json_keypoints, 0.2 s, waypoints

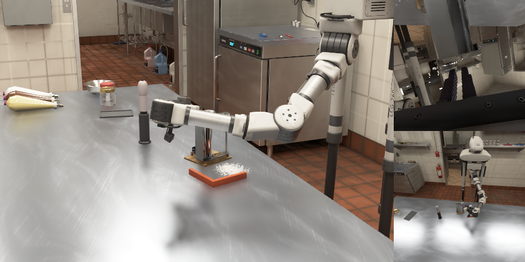R 688 -122 185, -72 -65 -25, 67 -74 1, 10. Base. Camera 1286 1445 648, -34 -89 -30, -93 36 -1
{"arm": {"points": [774.2, -44.6, 214.5, 677.7, -111.2, 185.0, 697.8, -133.6, 185.1]}, "base": [0.0, 0.0, 0.000]}

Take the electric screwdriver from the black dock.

{"arm": {"points": [779.5, -53.6, 256.9, 681.7, -114.6, 218.6, 706.0, -142.6, 219.3]}, "base": [0.0, 0.1, 0.000]}
